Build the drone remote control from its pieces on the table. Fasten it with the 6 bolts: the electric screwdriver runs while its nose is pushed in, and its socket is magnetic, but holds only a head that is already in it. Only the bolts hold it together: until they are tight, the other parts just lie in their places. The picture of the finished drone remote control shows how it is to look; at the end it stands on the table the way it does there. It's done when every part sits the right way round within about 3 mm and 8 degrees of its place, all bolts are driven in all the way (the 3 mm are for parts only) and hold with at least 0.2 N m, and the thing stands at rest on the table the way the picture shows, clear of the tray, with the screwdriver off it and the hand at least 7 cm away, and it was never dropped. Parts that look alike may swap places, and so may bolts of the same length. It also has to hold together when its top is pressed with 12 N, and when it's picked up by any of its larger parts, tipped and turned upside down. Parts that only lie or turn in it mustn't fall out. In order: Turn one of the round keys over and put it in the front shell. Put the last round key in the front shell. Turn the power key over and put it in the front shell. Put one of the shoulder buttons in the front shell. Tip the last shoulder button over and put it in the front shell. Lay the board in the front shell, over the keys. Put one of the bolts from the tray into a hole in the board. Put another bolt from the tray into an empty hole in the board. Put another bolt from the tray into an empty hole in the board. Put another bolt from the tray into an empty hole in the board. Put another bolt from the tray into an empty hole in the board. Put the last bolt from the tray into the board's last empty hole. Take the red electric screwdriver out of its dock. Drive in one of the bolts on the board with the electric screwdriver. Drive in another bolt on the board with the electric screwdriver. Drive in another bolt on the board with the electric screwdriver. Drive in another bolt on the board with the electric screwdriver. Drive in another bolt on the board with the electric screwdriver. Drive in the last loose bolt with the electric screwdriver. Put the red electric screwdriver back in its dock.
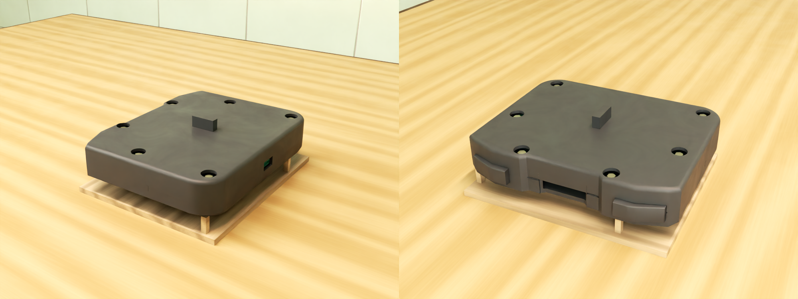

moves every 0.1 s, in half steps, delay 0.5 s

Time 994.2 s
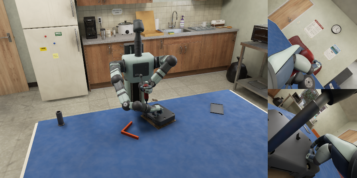C526 R539695542545589512586453522000t514530591i516549592m505537562r492534555e464643580 L511644544451471418413504550000t519478602i517472599m505461570r491465565e566619611

Li505522481
hold
hold
Li505521483
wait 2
Li505522481
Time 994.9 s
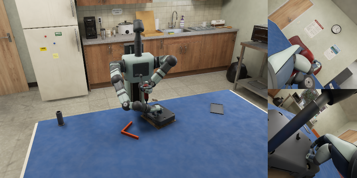C526 R539695542545589512586454522000t514530591i516549592m505537562r492534555e464643580 L511644544451471418413504550000t519478602i517471599m505461570r491465565e566619611

hold
hold
Li505521482
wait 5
R500500504
hold
hold
hold
hold
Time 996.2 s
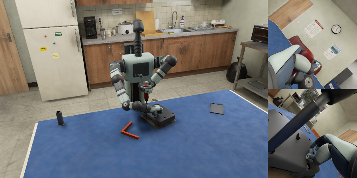C526 R539695542545589512586454522000t514530591i516549592m505537562r492534555e464643580 L511644544451471418413504550000t519478602i517472599m505461570r491465565e566619611

Li505521483
hold
R501500506
R501502506 Li506523480
L502500502
R500500504 L502502502i506523481
L500504502
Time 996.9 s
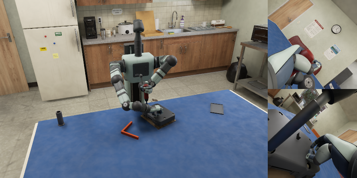C526 R539695542545589512586454522000t514530591i516549592m505537562r492534555e464643580 L511644544451471418413504550000t519478602i517471599m505461570r491465565e566619611

R500500504 L500506502
R500502504
L502504502
L502506502
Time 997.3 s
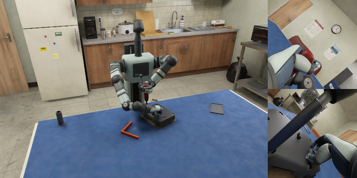C526 R539696542545589512586454522000t514530591i516549592m505537562r492534555e464643580 L511644544451471418413504550000t519478602i517471599m505461570r491465565e566619611

R502502504
Rt501499500
hold
R502502504
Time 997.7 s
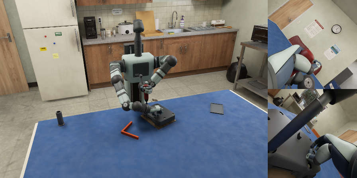C526 R539696542545589512586454522000t514531590i516549592m505537562r492534555e464644580 L511645544451471417413504550000t519478602i516470600m505461570r491465565e566619611

Rt501498501
Rt500498501
L502502504
Rt500498501 L502504504
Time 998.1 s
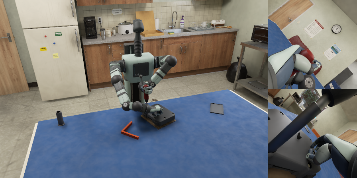C526 R539696542545589512586454522000t515531590i516549592m505537562r492534555e464644580 L511645544451471418413504550000t519478602i517471599m505461570r491465565e566619611

L500506502
hold
Rt500498501
L502506504
hold
Rt500497501
hold
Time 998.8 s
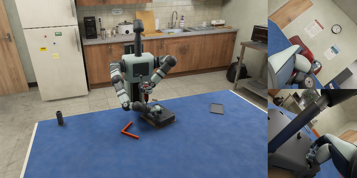C526 R539696542545589512586454522000t515530590i516549592m505537562r492534555e464644580 L511646544451471418413504550000t519478602i517471599m505461570r491465565e566619611

L502506502
hold
hold
Rt500498501 L500506502
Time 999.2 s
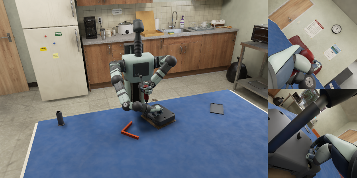C526 R539696542545589512586454522000t515530590i516549592m505537562r492534555e464644580 L511646544451471418413504550000t519478602i517472599m505461570r491465565e566619611

Li505521482
hold
L502506502
hold
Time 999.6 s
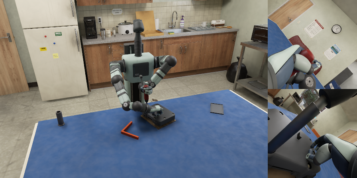C526 R539696542545589512586454522000t515530590i516549592m505537562r492534555e464644580 L511646544451471418413504550000t519478602i517472599m505461570r491465565e566619611

hold
L502506504
hold
L502506502
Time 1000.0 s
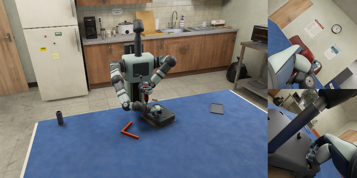C526 R539696542545589512586454522000t515530591i516549592m505537562r492534555e464644580 L511646544451471418413504550000t519478602i517471599m505461570r491465565e566620611

hold
hold
L500506502
hold
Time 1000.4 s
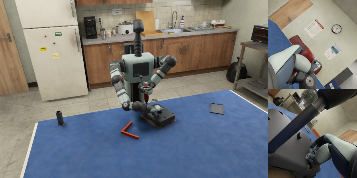C526 R539696542545589512586454522000t515530591i516549592m505537562r492534555e464644580 L511647544451471418413504550000t519478602i517471599m505461570r491465565e565620611

L502506502
hold
L502506502
Li505521482
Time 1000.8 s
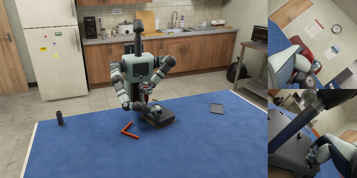C526 R539696542545589512586454522000t514530591i516549592m505537562r492534555e464644580 L511647544451471418413504550000t519478602i517472599m505461570r491465565e565620611

hold
L502506504
hold
L502506502
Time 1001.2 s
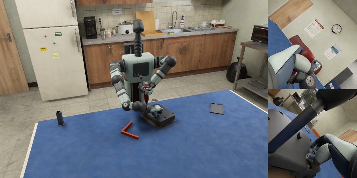C526 R539696542545589512586454522000t514530591i516549592m505537562r492534555e464644580 L511647544451471418413504550000t519478602i517472599m505461570r491465565e565620611

hold
hold
hold
L502506502
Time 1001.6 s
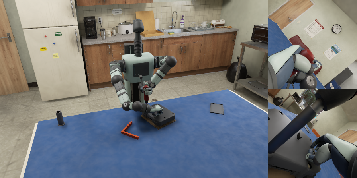C526 R539696542545589512586454522000t514530591i516549592m505537562r492534555e464644580 L511647544451471418413504550000t519478602i517471599m505461570r491465565e565620611

hold
hold
L500506502
hold
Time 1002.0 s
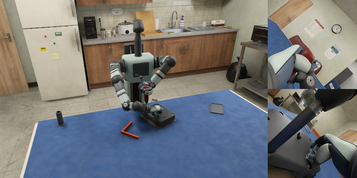C526 R539696542545589512586454522000t514530591i516549592m505537562r492534555e464644580 L511647544451471418413504550000t519478602i517471599m505461570r491465565e565620611

Li505521482
hold
hold
Rt501499501 L502506504
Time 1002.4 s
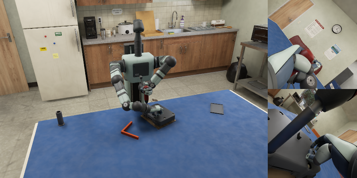C526 R539696542545589512586454522000t514530591i516549592m505537562r492534555e464644580 L511647544452471417413504549000t519478602i517472599m505461570r491466565e565620611

hold
hold
Rt500499500
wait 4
Rt500498501 L500502502
L500490502
L502480502i505521482
L502472502
L502464504
L502468504
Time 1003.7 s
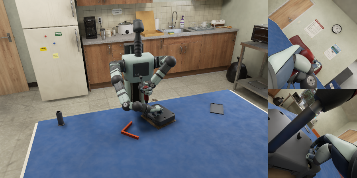C526 R539696542545589512586454522000t515530590i516549592m505537562r492534555e464644580 L511648544451471417413504550000t519478602i517472599m505461570r491465565e565620611

L502474502
L502484502
hold
hold
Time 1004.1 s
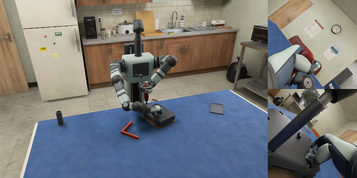C526 R539696542545589512586454522000t515530590i516549592m505537562r492534555e464643580 L511643544451471418413504550000t519478602i517472599m505461570r491466565e566619611

hold
hold
hold
hold
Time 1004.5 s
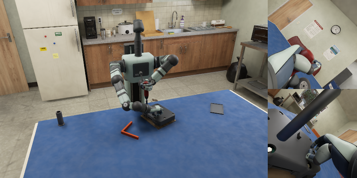C526 R539696542545589512586454522000t515530591i516549592m505537562r492534555e464643580 L511639544451471418413504550000t519478602i517472599m505461570r491466565e569618612

L500498502
hold
Rt499497501 Li505521482
hold
hold
hold
R500502504
hold
Rt499498500
hold
hold
hold
hold
Rt499497501
hold
hold
Rt499497502
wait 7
Rt499498501
hold
hold
Rt498498501
Li505521483
hold
Rt499498500 Li505521482
hold
Li506523480
Lt497479494
hold
Li505521482
hold
hold
hold
Rt500498501
hold
hold
hold
hold
hold
Li505521482
hold
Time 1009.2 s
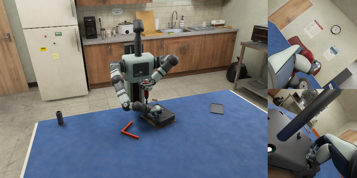C526 R539696542545589512586454522000t515530591i516549592m505537562r492534555e464644580 L511639544451471418413504550000t519478602i517472599m505461570r491466565e569618612

hold
Rt500498502
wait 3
Rt500498500
hold
hold
L502498502
L514498503
L527494507500500498500i505521482
L547492509
L563490508
L573488509
L575488511
R499488506 L573488511
R499472506 L567488509
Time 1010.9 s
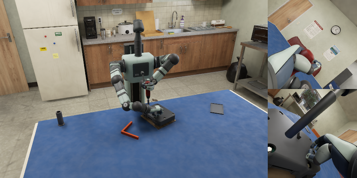C526 R539696542545589512586454522000t515530591i516549592m505537562r492534555e464644580 L515639544451471418413505550000t519478602i517472599m505461570r491466565e571616613

R487456509500506502500t500499500 L554490507
R469450513497514506500t500501499 L537492508
R448444521497522510500 L518496506
R429444525499530514500
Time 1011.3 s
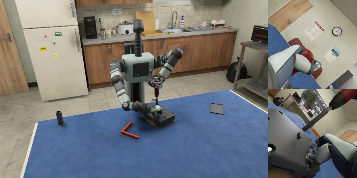C526 R539696542545589512586454522001t514530591i516549592m505537562r492534555e464644580 L531637546451471418413505550000t519478602i517472599m505461570r491466565e578607619

R419444526498534516500t500501500
R415444526500534516500
R417444524502532516500 L502498504i505521482
R419446522502532516500e485420569
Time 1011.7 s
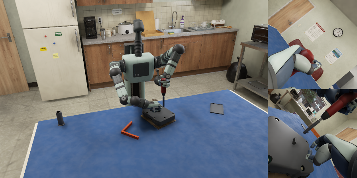C526 R534687543543590508589457516002t514529591i516549592m505537562r492534555e462629581 L542635547451471418413505550000t519478602i517472599m505461570r491466565e582600625

R417446522502532516500e495428572
R417446522504532517500
R417446524507532515500
R415448524507530515500
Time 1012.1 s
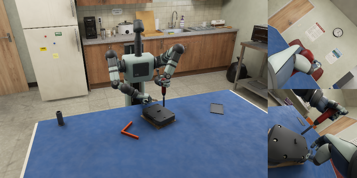C526 R516674548533594497594467492001t514530590i516549592m505537562r492534555e455600593 L542635547451471418413505550000t519478602i517472599m505461570r491466565e582600625

R413448524507530515500 L500498502
R415446524507530515500e499468570
R415448524507530513500e510476563
R415452524507528511500e528484545
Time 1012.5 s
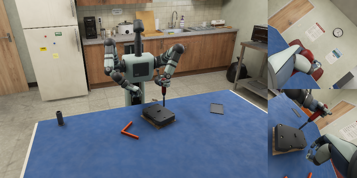C526 R497663552520598493592478468000t514530590i516549592m505537562r492534555e452583610 L542635547451471418413505550000t519478602i517471599m505461570r491466565e582600625

R413454522507526511500e540490526
R414460520507522511500e533496511
R418472520505516507500e518502498
R428486521504510502500e507504487
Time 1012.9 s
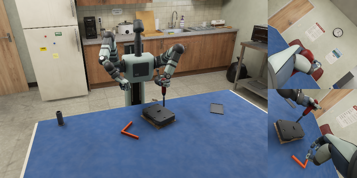C526 R478651556509599494584489446000t514530590i516549592m505537562r492534555e450574628 L542635547451471418413505550000t519478602i517472599m505461570r491466565e582600625

R448502515504506502500 Li505521482
R473514509e504506478
R489514505
hold
